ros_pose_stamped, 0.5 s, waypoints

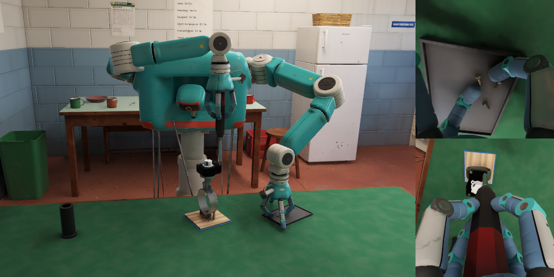R 408 68 352, 1 2 -100, 97 -25 0, 21, tips 0 -17 123, 18 0 122, 0 18 123, -16 0 123. L 409 268 2, 1 0 -100, -5 -100 -1, 18, tips 0 15 111, 96 0 109, 0 -16 111, -96 0 108. Base. Camera 1522 -62 587, -96 8 -27, 8 100 1
right_pose: {position: {x: 0.4084, y: 0.0681, z: 0.3517}, orientation: {x: -0.791, y: -0.612, z: -0.007, w: 0.005}}
right_gripper: {position: 0.0209}
right_thumb: {thumb_x: 0.0000, thumb_y: -0.0168, thumb_z: 0.1227}
right_index: {index_x: 0.0181, index_y: 0.0000, index_z: 0.1225}
right_middle: {middle_x: 0.0000, middle_y: 0.0175, middle_z: 0.1226}
right_ring: {ring_x: -0.0164, ring_y: 0.0000, ring_z: 0.1227}
left_pose: {position: {x: 0.4088, y: 0.2683, z: 0.0017}, orientation: {x: -1.000, y: 0.024, z: -0.003, w: 0.002}}
left_gripper: {position: 0.0176}
left_thumb: {thumb_x: 0.0000, thumb_y: 0.0154, thumb_z: 0.1107}
left_index: {index_x: 0.0959, index_y: 0.0000, index_z: 0.1089}
left_middle: {middle_x: 0.0000, middle_y: -0.0156, middle_z: 0.1108}
left_ring: {ring_x: -0.0962, ring_y: 0.0000, ring_z: 0.1084}
base: {forward: 0.0000, left: 0.0000, turn_left: 0.000}

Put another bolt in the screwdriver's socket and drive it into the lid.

right_pose: {position: {x: 0.4078, y: 0.0692, z: 0.3516}, orientation: {x: -0.791, y: -0.612, z: -0.007, w: 0.005}}
right_gripper: {position: 0.0062}
right_thumb: {thumb_x: -0.0010, thumb_y: 0.0042, thumb_z: 0.1097}
right_index: {index_x: -0.0119, index_y: -0.0040, index_z: 0.1025}
right_middle: {middle_x: -0.0030, middle_y: -0.0124, middle_z: 0.1026}
right_ring: {ring_x: 0.0141, ring_y: -0.0040, ring_z: 0.1018}
left_pose: {position: {x: 0.4083, y: 0.2687, z: -0.0012}, orientation: {x: -1.000, y: 0.023, z: -0.002, w: 0.003}}
left_gripper: {position: 0.0262}
left_thumb: {thumb_x: 0.0000, thumb_y: 0.0204, thumb_z: 0.1147}
left_index: {index_x: 0.0959, index_y: 0.0000, index_z: 0.1091}
left_middle: {middle_x: 0.0000, middle_y: -0.0195, middle_z: 0.1138}
left_ring: {ring_x: -0.0963, ring_y: 0.0000, ring_z: 0.1083}
base: {forward: 0.0001, left: 0.0000, turn_left: 0.000}
